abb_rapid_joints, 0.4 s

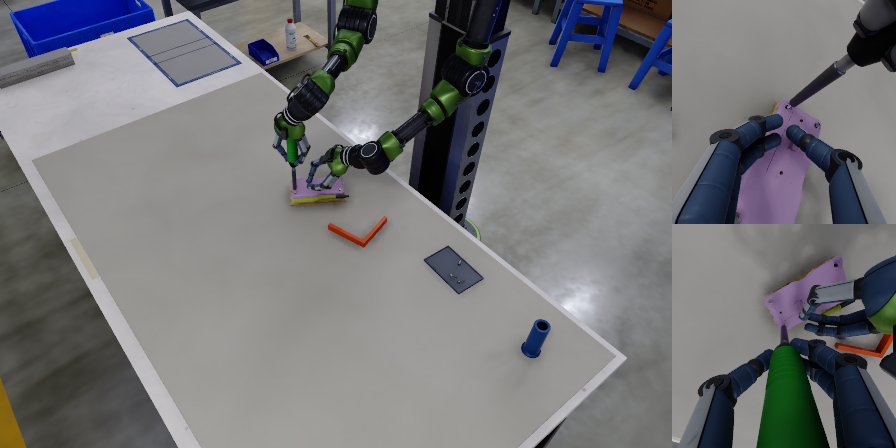R joints -30 24 65 -39 -86 -93, 576 -11 942, -1 1 -100, -57 82 2, 14, tips 0 -16 145, 12 15 146, -12 16 146. L joints -8 1 62 83 -56 31, 532 21 842, 58 -38 -72, -18 -92 34, 4, tips 0 11 146, 12 -10 147, -12 -10 146. Torso joints 797. Base. Camera 1246 1074 1995, -42 -55 -73, -79 61 0
T_ROB_R: MoveAbsJ [-30.1,24.0,64.8,-39.1,-86.2,-93.3], vmax, fine, tool0;
T_ROB_R: g_MoveTo 14.4;
T_ROB_R: Set_thumb [0.0,-16.2,145.0];
T_ROB_R: Set_index [11.5,14.8,145.7];
T_ROB_R: Set_middle [-11.5,15.8,145.9];
T_ROB_L: MoveAbsJ [-8.4,1.4,62.3,83.4,-56.1,30.7], vmax, fine, tool0;
T_ROB_L: g_MoveTo 3.6;
T_ROB_L: Set_thumb [0.0,11.1,145.6];
T_ROB_L: Set_index [11.5,-9.7,146.9];
T_ROB_L: Set_middle [-11.5,-9.5,146.3];
Set_torso [796.8];
Set_base [0.0,0.0,0.0];

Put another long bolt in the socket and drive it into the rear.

T_ROB_R: MoveAbsJ [-30.3,23.6,65.5,-39.2,-86.4,-93.2], vmax, fine, tool0;
T_ROB_R: g_MoveTo 0.0;
T_ROB_R: Set_thumb [0.0,6.5,134.1];
T_ROB_R: Set_index [11.5,0.4,140.0];
T_ROB_R: Set_middle [-11.5,-6.1,135.9];
T_ROB_L: g_MoveTo 3.7;
T_ROB_L: Set_index [11.5,-9.8,146.9];
T_ROB_L: Set_middle [-11.5,-9.7,146.2];
Set_base [0.0,-0.1,0.0];
